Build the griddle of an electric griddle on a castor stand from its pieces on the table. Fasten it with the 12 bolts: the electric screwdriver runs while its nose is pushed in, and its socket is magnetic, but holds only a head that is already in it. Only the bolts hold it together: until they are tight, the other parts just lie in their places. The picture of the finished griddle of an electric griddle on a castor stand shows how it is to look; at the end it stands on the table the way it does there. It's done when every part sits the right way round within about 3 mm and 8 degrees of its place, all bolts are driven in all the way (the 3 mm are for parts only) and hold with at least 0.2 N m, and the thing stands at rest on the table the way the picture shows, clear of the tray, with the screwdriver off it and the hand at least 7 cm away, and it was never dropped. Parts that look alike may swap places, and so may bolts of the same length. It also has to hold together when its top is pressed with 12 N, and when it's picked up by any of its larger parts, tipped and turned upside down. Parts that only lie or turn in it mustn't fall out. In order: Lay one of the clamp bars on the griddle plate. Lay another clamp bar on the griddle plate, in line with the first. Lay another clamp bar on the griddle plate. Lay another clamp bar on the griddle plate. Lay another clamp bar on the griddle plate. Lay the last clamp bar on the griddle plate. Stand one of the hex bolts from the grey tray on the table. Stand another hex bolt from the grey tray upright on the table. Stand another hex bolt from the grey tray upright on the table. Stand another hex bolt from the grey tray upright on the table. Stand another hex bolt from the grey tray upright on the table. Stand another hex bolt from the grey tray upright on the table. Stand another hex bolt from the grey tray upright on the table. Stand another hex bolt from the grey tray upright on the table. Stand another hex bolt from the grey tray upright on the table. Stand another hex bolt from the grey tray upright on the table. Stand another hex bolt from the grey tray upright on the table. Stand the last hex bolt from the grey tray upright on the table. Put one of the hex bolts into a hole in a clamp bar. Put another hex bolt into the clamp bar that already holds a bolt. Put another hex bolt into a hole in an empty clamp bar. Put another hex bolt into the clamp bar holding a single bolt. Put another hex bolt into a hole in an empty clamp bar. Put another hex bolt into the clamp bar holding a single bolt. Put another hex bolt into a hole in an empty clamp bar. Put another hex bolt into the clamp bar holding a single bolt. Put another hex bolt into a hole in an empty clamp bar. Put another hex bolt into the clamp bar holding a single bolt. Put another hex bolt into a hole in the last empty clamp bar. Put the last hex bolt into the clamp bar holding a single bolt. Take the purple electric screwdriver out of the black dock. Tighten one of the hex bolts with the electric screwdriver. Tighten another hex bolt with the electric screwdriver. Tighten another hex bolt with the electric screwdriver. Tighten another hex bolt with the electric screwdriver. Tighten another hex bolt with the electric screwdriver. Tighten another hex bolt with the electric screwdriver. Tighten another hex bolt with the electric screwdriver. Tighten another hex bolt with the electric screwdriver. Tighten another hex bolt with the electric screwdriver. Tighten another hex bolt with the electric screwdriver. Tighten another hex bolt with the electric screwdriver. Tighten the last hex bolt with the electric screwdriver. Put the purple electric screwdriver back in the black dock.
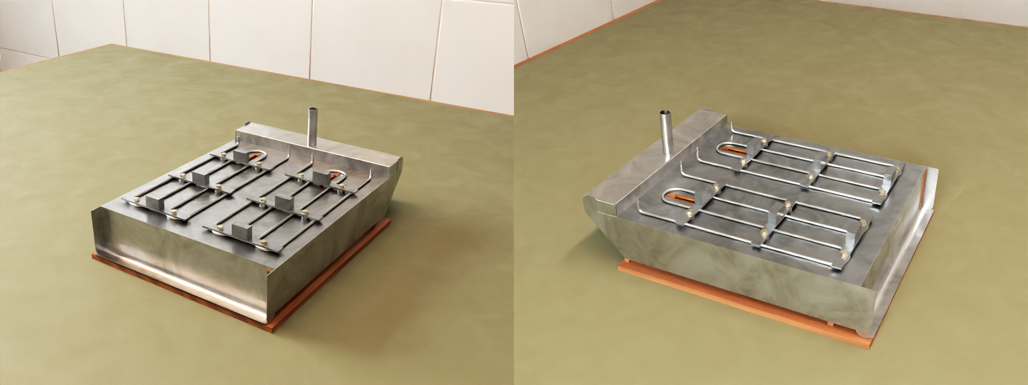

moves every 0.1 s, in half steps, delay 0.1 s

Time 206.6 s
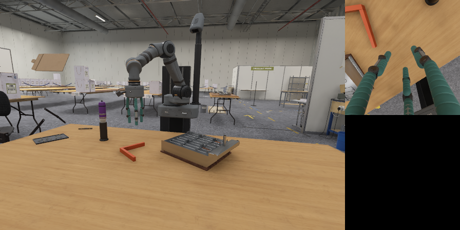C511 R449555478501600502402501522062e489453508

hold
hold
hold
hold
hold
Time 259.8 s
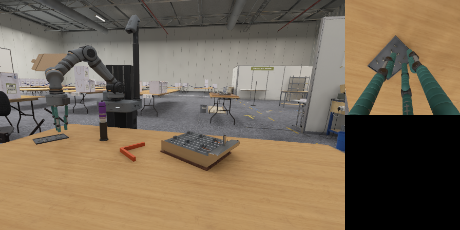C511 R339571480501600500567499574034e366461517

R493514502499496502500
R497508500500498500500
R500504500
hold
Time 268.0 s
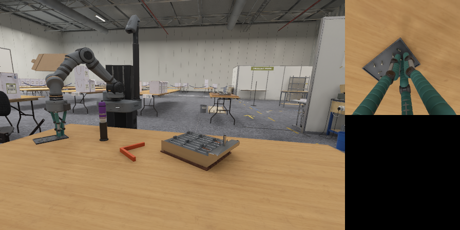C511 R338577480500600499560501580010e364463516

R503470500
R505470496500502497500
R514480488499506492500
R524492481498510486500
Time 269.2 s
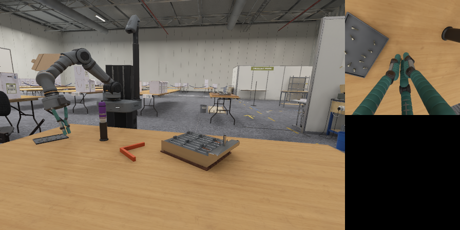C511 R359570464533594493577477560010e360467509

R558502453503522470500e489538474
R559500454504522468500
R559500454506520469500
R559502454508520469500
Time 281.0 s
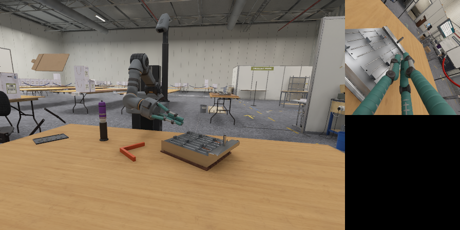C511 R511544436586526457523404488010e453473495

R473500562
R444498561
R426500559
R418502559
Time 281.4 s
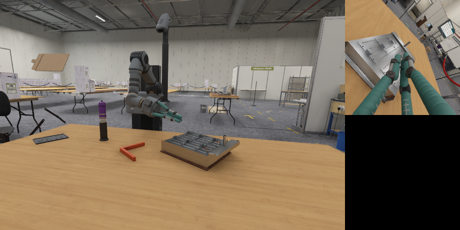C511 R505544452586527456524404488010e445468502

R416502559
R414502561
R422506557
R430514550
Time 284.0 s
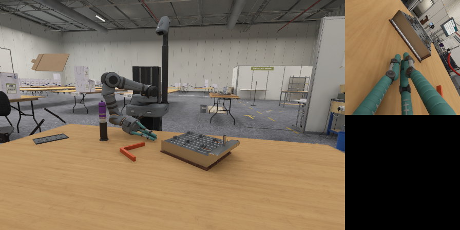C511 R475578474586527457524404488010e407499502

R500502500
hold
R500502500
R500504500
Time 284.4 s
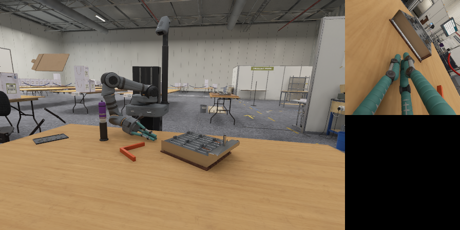C511 R475578474586527457524404488010e407500502

hold
R500502500
R500500500
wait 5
R500500500500500500504
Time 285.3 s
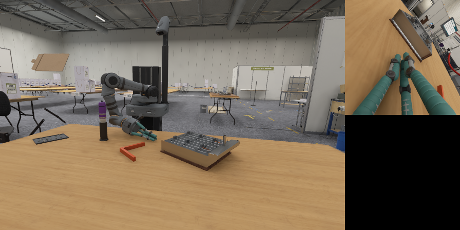C511 R475578474586527457524404488010e407500501

hold
hold
R496500502
R492498504
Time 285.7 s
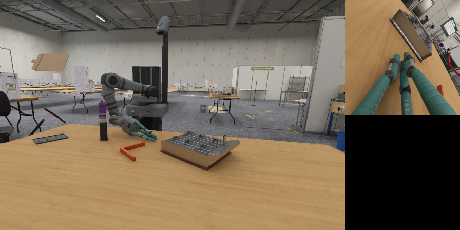C511 R475578474586527457524404488014e406500502

R488494506
R487490508500500500520
R488486506
R489482504
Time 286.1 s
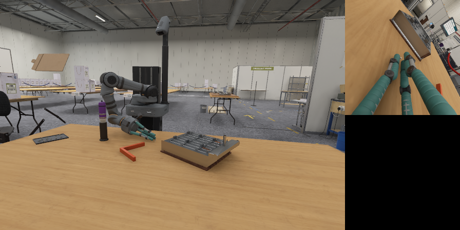C511 R472577475586527457524404488021e404498504

R492484504
R496490502
hold
R500498500
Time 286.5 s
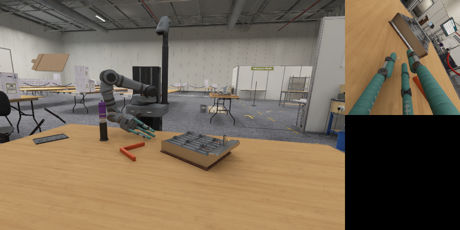C511 R471574476586527457524404488034e404495505

hold
hold
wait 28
R496500502502500501500
R491500506505500504500
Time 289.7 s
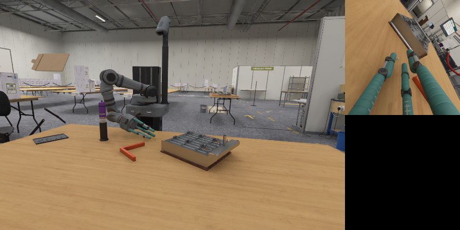C511 R471574476586527457524404487034e403495505

R480500510511502506500
R470498517516504509500
R458498523522506514500
R448498529527506518500
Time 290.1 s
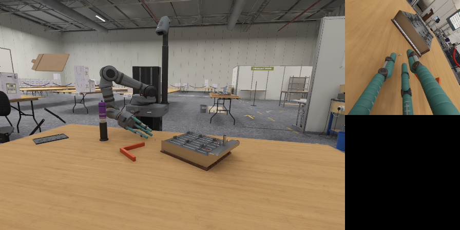C511 R464573480583538459530408475034e402486510

R444498531530508520500
R443498532532510521500e530430540
R442498534532510521500
R442498534529510522500e546446539
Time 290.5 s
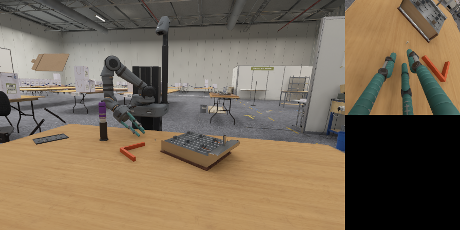C511 R452573487572559464541422453034e407471519

R440498533529512522500
R442498534529514522500
R442498534528514523500
R442500534528514523500e546468525
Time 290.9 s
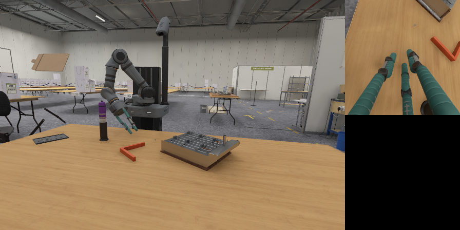C511 R438572495557577471546441433034e416461526

R443498532526516522500
R443498532525518524500
R443500532524518525500
R443500532524518525500
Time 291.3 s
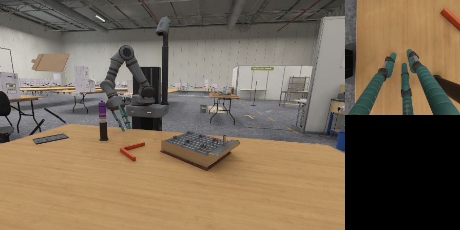C511 R426572502539590480544463418034e425455530

R445498534522518527500
R443500532521518528500
R443500532520520527500
R444500531518520526500
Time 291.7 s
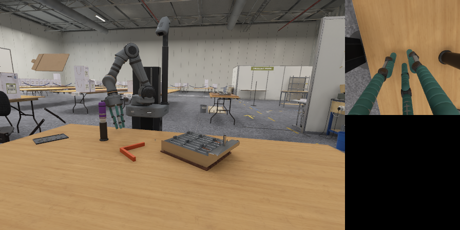C511 R414572510518598490536484408034e432452533

R451500528516516525500
R460500523514514521500
R471502516509510514500
R480506510506506509500
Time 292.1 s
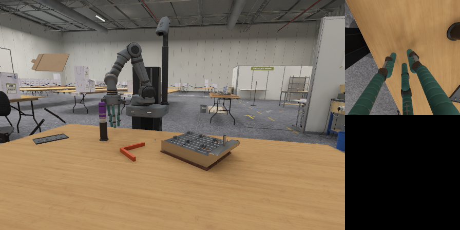C511 R405572515503600498526498404034e434452533

R491508506504502505500
R499508502
R500506500
R500504500
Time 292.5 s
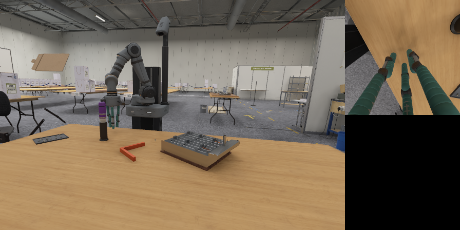C511 R403573515500600500525500403034e434452533

Re506504505
hold
hold
hold
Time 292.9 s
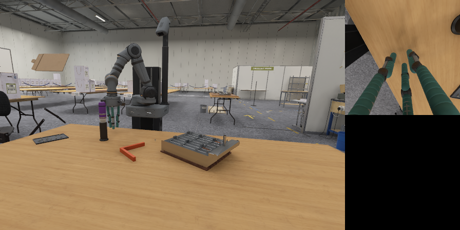C511 R403574515500600500525500403034e434453533

B500496500
B500486500
B500473500
B500460500
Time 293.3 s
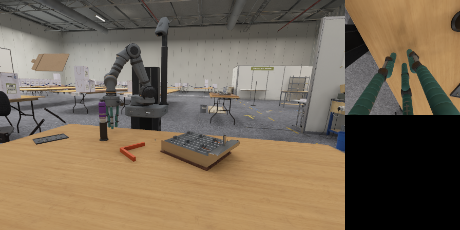C511 R400574516500600500526500403034e432453533

B499450500
B499443500
B500439500
B500438500
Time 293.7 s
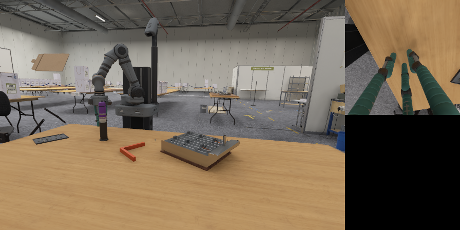C511 R377574521500600500526500403034e412453537

B499440500
B499444500
B500451499
B500460499
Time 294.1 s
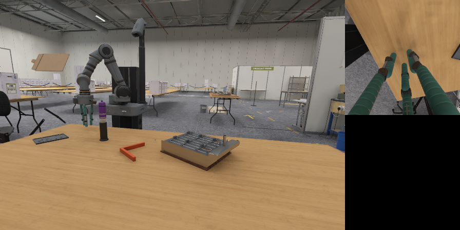C511 R349574526501600500525500403034e380453543

B500471500
B500484501
hold
hold
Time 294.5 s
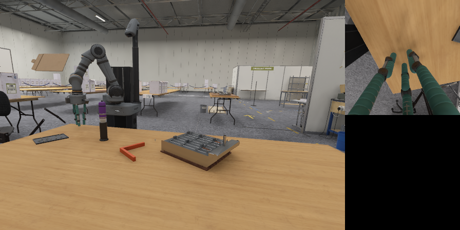C511 R341574528501600500525500403034e372453545

hold
hold
hold
hold
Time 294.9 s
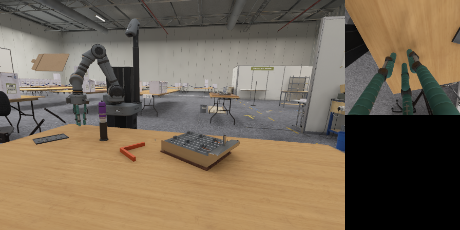C511 R341574527500600500525500403034e372453545

hold
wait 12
R499500494
R498500486
R494500471
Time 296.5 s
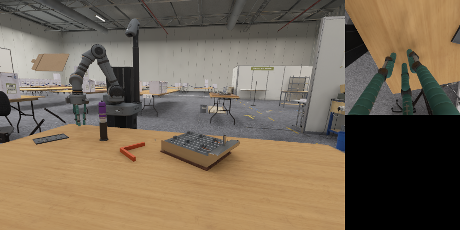C511 R341574526500600500526500403034e372453544

R490498453
R488498433
R485498416
R484498405
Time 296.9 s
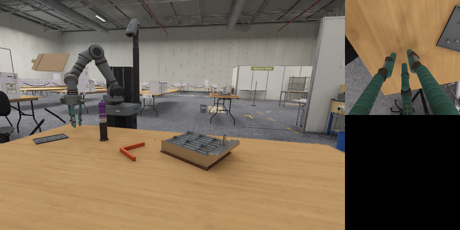C511 R338573512500600501526501403034e369456537

R482498401
R482498401
R483496402
R485496414
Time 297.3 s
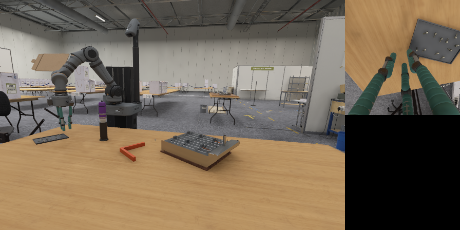C511 R335573493501600501525501403034e365460527

R486498429
R488502449
R494504468
R496506485
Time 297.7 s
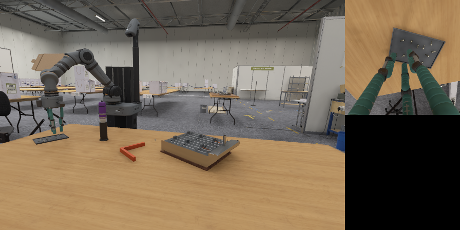C511 R332573479501600501525501403034e361465517

R498506493
hold
R500502500
hold
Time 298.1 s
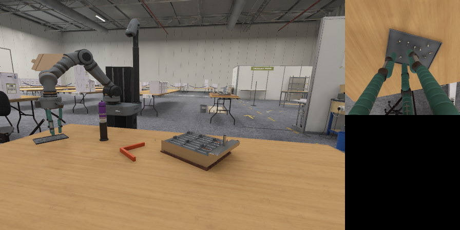C511 R332574478501600500525500403034e361466516

hold
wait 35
R500500500500500500480
hold
hold
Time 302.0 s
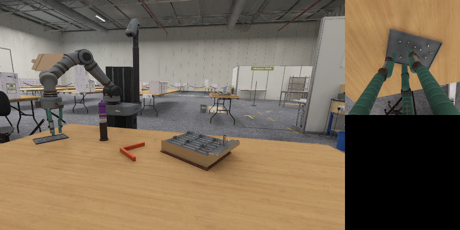C511 R332574478501600500526500403027e361466517

hold
hold
hold
R500502500
R498506499498498499500
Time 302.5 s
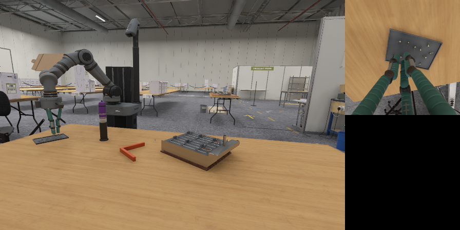C511 R332574478500600500526500403014e361466517

R497510500498494499500
R497514500500492497500
R498514499500494497500
R498514499
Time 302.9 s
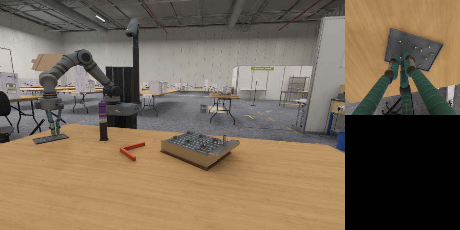C511 R332576478502600499530499404014e359467516

R500512500
R502510501
R500506500
hold
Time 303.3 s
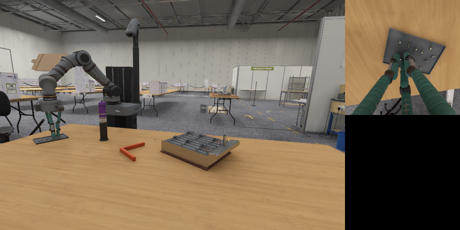C511 R332579478502600499530499405014e358468515

hold
R500500500
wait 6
R500500500500500500495
hold
hold
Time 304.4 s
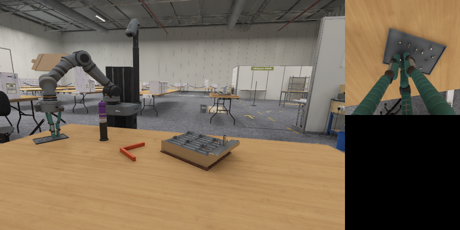C511 R332579478502600499530499405010e358468515

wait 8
R500498500
R500492500
R500484500
R499478502
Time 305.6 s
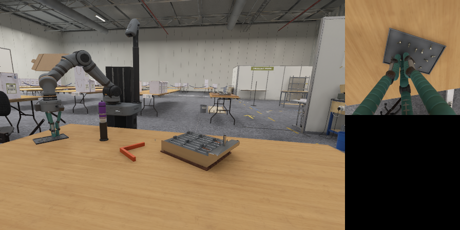C511 R332577478502600499530499405010e359467516

R500472500
R502466497498498499500
R510468493498496496500
R521480486499492492500
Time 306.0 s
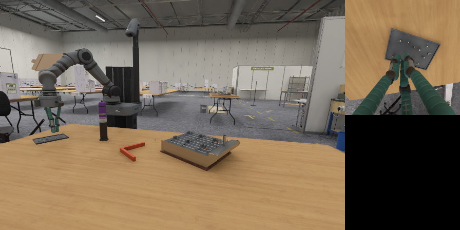C511 R333570477503600498531497405010e360464518

R534492478498488486500
R546498469494484481500
R556500462492482477500
R565500456492478474500
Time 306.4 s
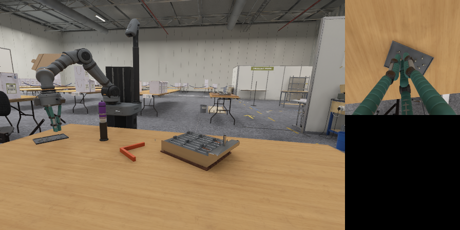C511 R341569472515599496540491409010e360465516

R569502452489478472500
R569502452487478470500
R568502453486478472500
R570502453483478472500
